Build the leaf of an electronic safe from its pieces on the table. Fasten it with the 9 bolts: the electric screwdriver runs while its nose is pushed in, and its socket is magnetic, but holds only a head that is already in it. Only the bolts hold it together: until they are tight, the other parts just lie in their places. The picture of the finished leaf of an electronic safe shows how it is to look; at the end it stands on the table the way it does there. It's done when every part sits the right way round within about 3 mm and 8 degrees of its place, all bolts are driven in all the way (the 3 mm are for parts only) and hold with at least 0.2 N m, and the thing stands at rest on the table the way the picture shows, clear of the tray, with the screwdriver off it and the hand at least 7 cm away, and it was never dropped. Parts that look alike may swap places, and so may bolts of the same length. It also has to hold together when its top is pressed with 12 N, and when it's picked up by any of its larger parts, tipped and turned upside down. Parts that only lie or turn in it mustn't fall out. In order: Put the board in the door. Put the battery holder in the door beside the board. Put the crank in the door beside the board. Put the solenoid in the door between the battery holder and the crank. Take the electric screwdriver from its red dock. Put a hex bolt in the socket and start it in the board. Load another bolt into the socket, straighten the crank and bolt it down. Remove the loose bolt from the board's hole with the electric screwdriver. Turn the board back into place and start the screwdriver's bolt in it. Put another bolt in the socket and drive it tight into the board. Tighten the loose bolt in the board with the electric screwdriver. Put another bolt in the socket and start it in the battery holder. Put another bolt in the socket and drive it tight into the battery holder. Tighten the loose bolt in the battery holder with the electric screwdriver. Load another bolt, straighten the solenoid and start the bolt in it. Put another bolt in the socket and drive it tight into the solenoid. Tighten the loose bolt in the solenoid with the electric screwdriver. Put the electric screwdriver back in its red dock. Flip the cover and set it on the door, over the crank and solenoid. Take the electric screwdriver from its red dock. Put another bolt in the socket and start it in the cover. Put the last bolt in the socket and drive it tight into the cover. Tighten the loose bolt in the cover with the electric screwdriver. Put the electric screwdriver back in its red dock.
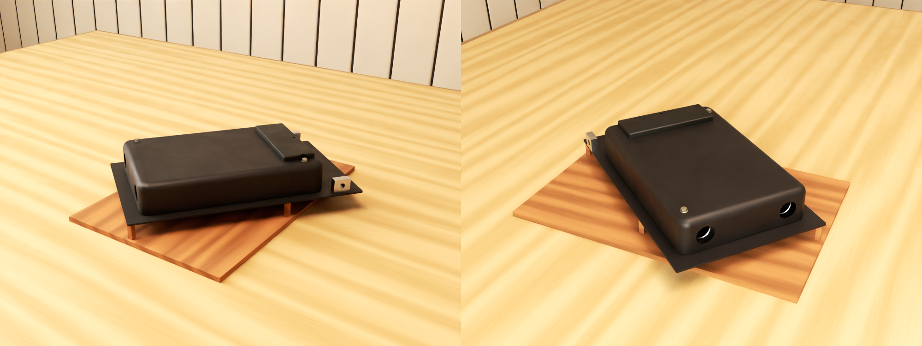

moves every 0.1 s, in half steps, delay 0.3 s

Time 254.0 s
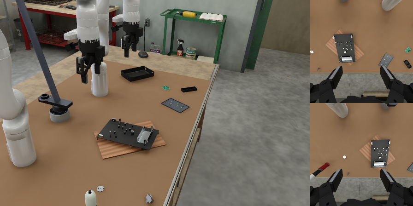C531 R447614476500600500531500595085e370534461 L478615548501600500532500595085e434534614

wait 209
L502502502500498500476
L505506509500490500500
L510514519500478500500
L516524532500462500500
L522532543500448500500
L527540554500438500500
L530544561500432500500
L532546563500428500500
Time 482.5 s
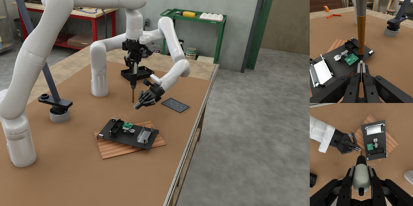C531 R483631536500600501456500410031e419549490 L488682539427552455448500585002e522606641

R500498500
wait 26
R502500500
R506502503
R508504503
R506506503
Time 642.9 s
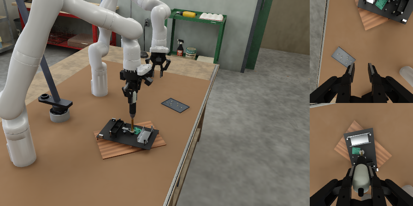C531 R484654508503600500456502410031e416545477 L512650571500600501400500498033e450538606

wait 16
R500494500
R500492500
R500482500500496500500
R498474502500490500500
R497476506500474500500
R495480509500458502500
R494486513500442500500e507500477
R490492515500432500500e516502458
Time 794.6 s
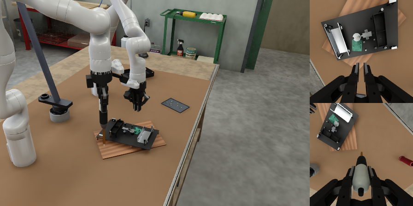C531 R460636460500600500525500403031e384535453 L488677523501600501413501550011e461548580

R492496467500560500500 L501542496
R493496475498544500500 L500530498498500500500
R494496481498530500500 L500520500
R497496492500516500500 L500510502
R501498496
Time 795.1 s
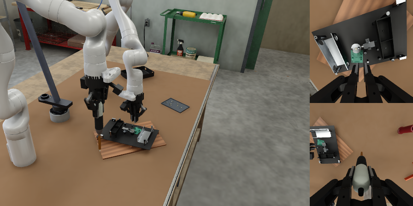C531 R457636450500600500465501406031e382534457 L486688518501600501415500553011e464554571

hold
hold
R500498500500500500500
L500500500
hold
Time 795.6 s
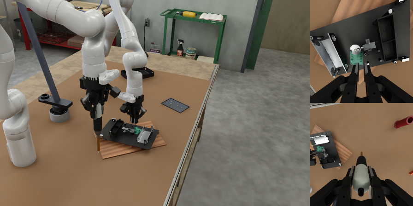C531 R457636448500600500456500410031e381534457 L486690518501600501415501553011e465555570

hold
hold
hold
hold
hold
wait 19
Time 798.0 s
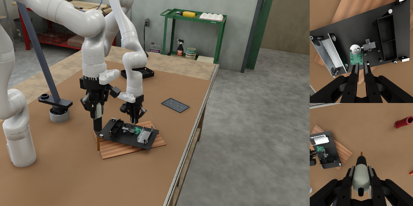C531 R457636448500600500456500410031e381534457 L486690518501600501415501553011e465555570

hold
hold
hold
hold
hold
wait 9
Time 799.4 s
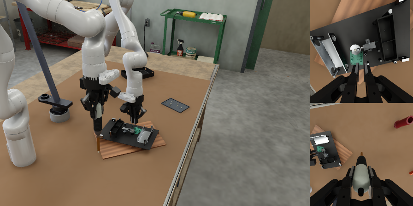C531 R457636448500600500456500410031e381534457 L486690518501600501415501553011e465555570

hold
hold
hold
hold
hold
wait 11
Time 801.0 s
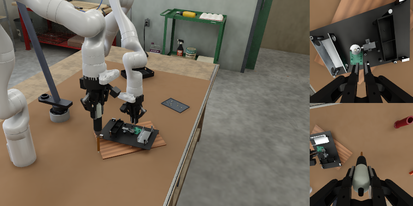C531 R457636448500600500456500410031e381534457 L486690518501600501415501553011e465555570

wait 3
L502506500
L502510500
L502514500500500502500
L500510498
L500510498
L500510498
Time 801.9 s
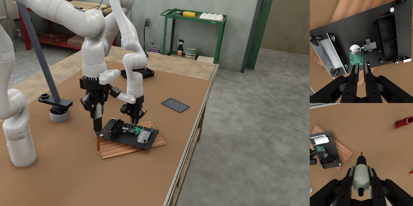C531 R457636448500600500456500410031e381534457 L486692518501600501415500553011e465556569

L500512500
L500512500
L500512500
L500512500
L500510500e495504491
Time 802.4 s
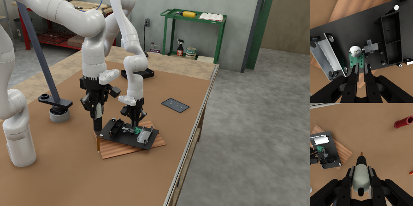C531 R457636448500600500456500410031e381534457 L487694518500600500415500553011e467557568

L500510500
L500508500
L500508500
L500500500
hold
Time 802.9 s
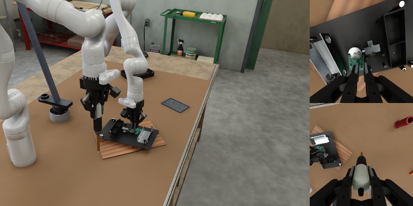C531 R457636448500600500456500410031e381534457 L487697517500600500415500553011e467558566

hold
hold
hold
hold
hold
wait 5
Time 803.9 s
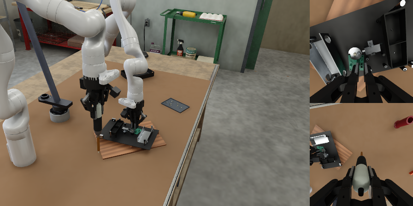C531 R457636448500600500456500410031e381534457 L487697517500600500415500553011e467559566

hold
hold
hold
hold
hold
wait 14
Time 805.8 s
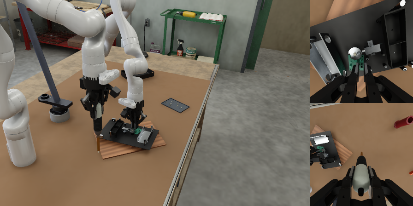C531 R457636448500600500456500410031e381534457 L487697517500600500415500553011e467559566

hold
hold
hold
hold
hold
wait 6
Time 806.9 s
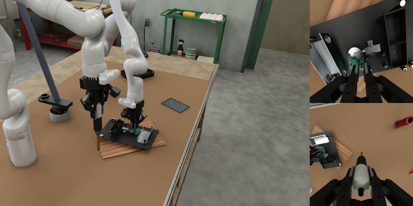C531 R457636448500600500456500410031e381534457 L487697517500600500415500553011e467559566

hold
hold
hold
hold
hold
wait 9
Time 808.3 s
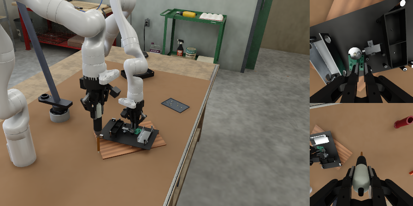C531 R457636448500600500456500410031e381534457 L487697517500600500415500553011e467559566

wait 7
L500498500
L500498502
L499498504
hold
L502500502
L502502500
L500504500
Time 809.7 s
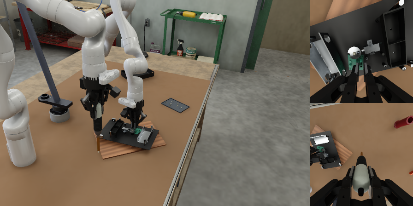C531 R457636448500600500456500410031e381534457 L486697518500600500415500553011e467558566

hold
L500504500
L500504500
L500504500
L500504500
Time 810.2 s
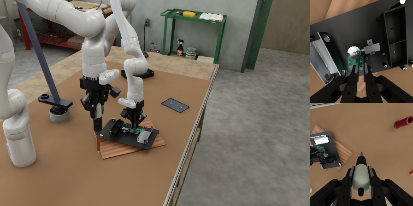C531 R457636448500600500456500410031e381534457 L487698518500600500415500553011e467558566

hold
L500504502
hold
L500500500
hold
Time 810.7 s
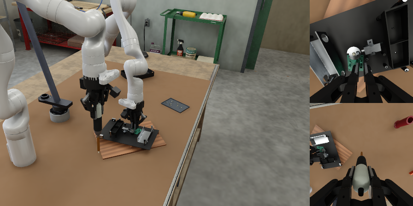C531 R457636448500600500456500410031e381534457 L487699518500600500415500553011e468559566

hold
hold
hold
hold
hold
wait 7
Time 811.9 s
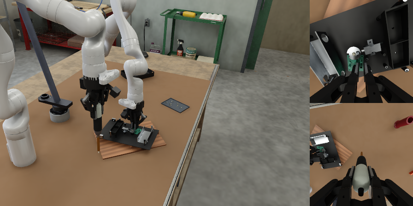C531 R457636448500600500456500410031e381534457 L487699518500600500415500553011e468559566

hold
hold
L500500500500500500489
hold
hold
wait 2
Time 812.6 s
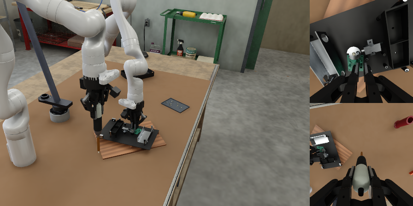C531 R457636448500600500456500410031e381534457 L487699518500600500415500553011e468559565

hold
hold
hold
hold
hold
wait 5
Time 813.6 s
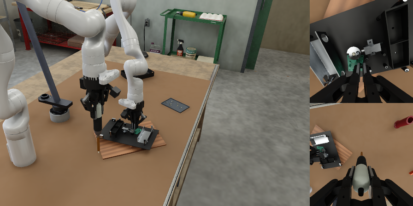C531 R457636448500600500456500410031e381534457 L487699518500600500415500553005e468559565

hold
hold
hold
hold
hold
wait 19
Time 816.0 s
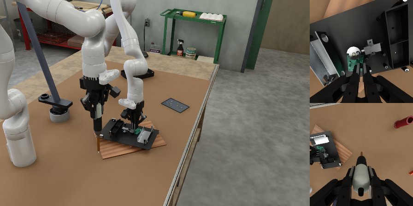C531 R457636448500600500456500410031e381534457 L487699518500600500415500553005e468559566

hold
hold
hold
hold
hold
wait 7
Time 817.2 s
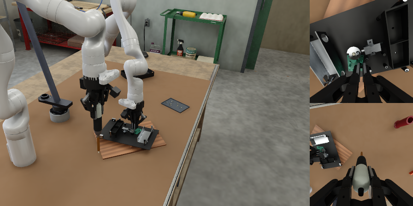C531 R457636448500600500456500410031e381534457 L487699518500600500415500553005e468559565

hold
hold
hold
hold
hold
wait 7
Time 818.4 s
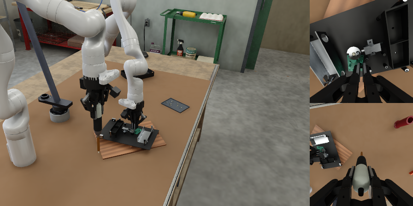C531 R457636448500600500456500410031e381534457 L487699518500600500415500553005e468559566

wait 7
L500498500
hold
L502496502
L504496503
L505496505
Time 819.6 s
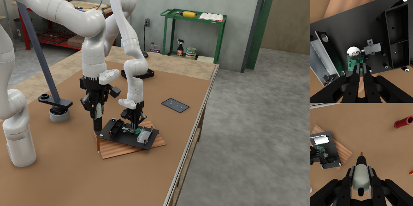C531 R457636448500600500456500410031e381534457 L487699518500600500415500553005e468559566

L505496505
L506492503
L504488503
L502482500
L502476500
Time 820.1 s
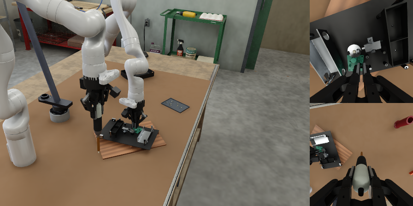C531 R457636448500600500456500410031e381534457 L487698519500600500415500553005e468558567

L500472498500498500500
L500470500500494500500
L496474501500484500500
L494476499500470500500
L488486500502456502500e469492490
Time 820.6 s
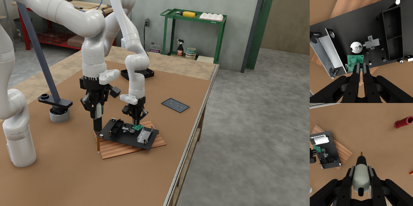C531 R457636448500600500456500410031e381534457 L488693519500600500415500553005e466556569

L486492496500444500500
L484498496500440500500
L486500498500438500500
L488500498500438500500
L486500498500438500500
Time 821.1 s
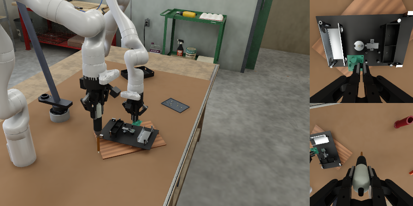C531 R457636448500600500456500410031e381534457 L486688519500600500403500524005e460553569

L484500498500440500500
L486500498500440498500
L486500498500438500500
L484500498500438500500
L484500500500440500500
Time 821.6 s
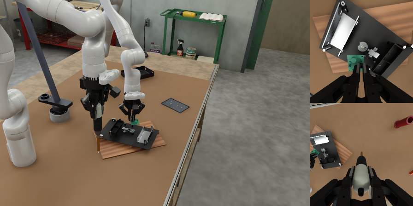C531 R457636448500600500456500410031e381534457 L482688519499600500405499468005e453552566

L484500500500440500500e458500482
L486500498500438500500
L486504496500440500500
L488512498500450498500
L492516499500464498500
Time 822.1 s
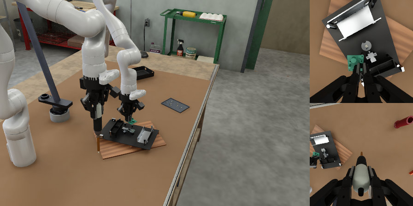C531 R457636448500600500456500410031e381534457 L478688519500600499437499422005e445552563

L496518499500482500500
L500518500500492500500
L498516500
L498510500
L500504500
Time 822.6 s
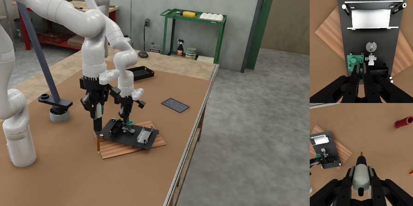C531 R457636448500600500456500410031e381534457 L476691518500600499472499404005e439554559

L500502500
L500502500
hold
hold
hold
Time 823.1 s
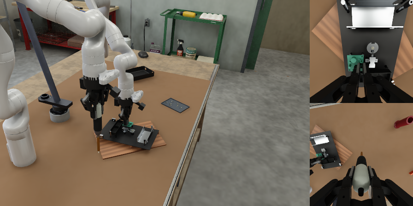C531 R457636448500600500456500410031e381534457 L475693518500600499473499404005e440555557

hold
hold
hold
hold
hold
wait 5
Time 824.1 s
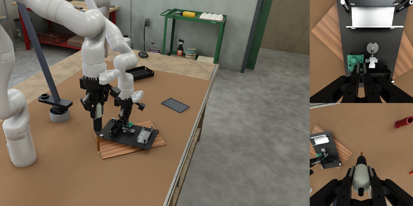C531 R457636448500600500456500410031e381534457 L475693518500600499473499404005e440555557

hold
hold
hold
hold
hold
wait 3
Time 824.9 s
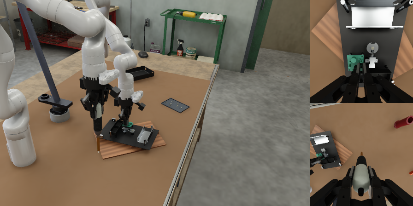C531 R457636448500600500456500410031e381534457 L475693518500600499473499404005e440555557

hold
hold
hold
hold
hold
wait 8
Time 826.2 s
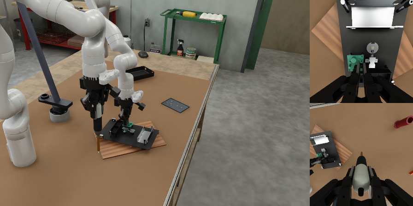C531 R457636448500600500456500410031e381534457 L475693518500600499473499404005e440555557

hold
hold
hold
hold
hold
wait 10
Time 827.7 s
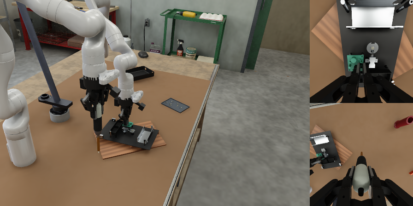C531 R457636448500600500456500410031e381534457 L475693518500600499473499404005e440555557

hold
hold
hold
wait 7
L498502500500498502500
hold
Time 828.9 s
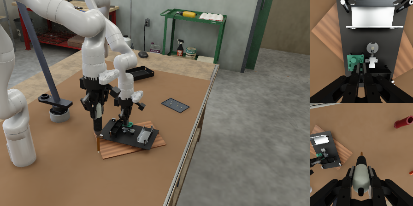C531 R457636448500600500456500410031e381534457 L475693518500600499473499404005e440555557

L498506500
L500506498
L500508500
L500506500
L500506502
L500506500
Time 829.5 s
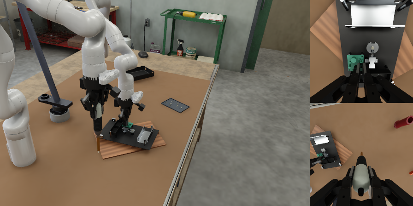C531 R457636448500600500456500410031e381534457 L475694518499600499473499404005e440555557

L500504500
L500504500
L500504500
L500500500
hold
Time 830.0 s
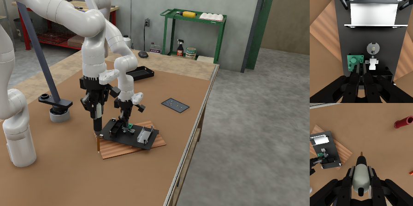C531 R457636448500600500456500410031e381534457 L475696518499600499473499404005e441556556

hold
hold
hold
hold
hold
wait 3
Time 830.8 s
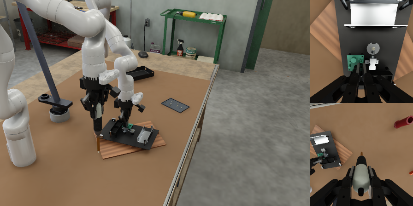C531 R457636448500600500456500410031e381534457 L475696518499600499473499404005e441556556

hold
hold
hold
hold
hold
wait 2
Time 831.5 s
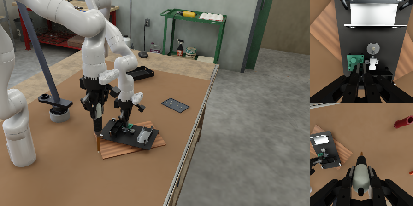C531 R457636448500600500456500410031e381534457 L475696518499600499473499404005e441556556

hold
hold
hold
hold
hold
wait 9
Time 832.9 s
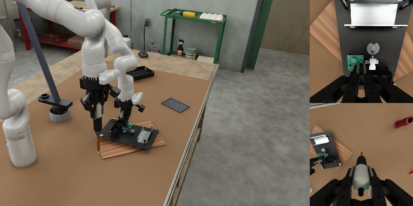C531 R457636448500600500456500410031e381534457 L475696518499600499473499404005e441556556

hold
hold
hold
hold
hold
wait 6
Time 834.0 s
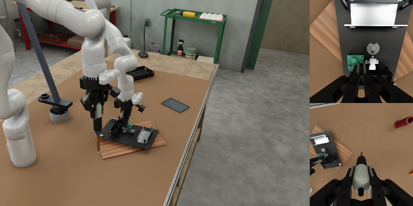C531 R457636448500600500456500410031e381534457 L475696518499600499473499404005e441556556

hold
hold
hold
hold
hold
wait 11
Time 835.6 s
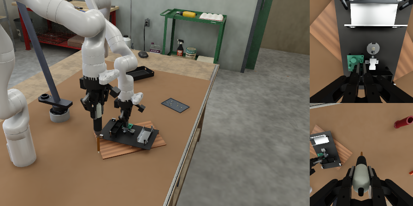C531 R457636448500600500456500410031e381534457 L475696518499600499473499404005e441556556

hold
hold
hold
L500500500500500500514
L500500500500500500503
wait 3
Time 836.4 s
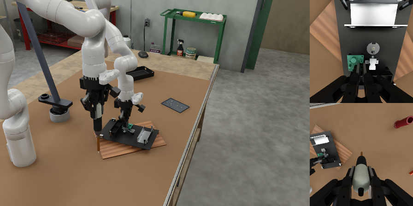C531 R457636448500600500456500410031e381534457 L475696518499600499473499404008e441556556

hold
hold
hold
hold
hold
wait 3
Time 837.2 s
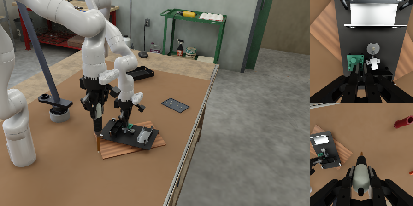C531 R457636448500600500456500410031e381534457 L475696518499600499473499404008e441556556

hold
hold
hold
hold
hold
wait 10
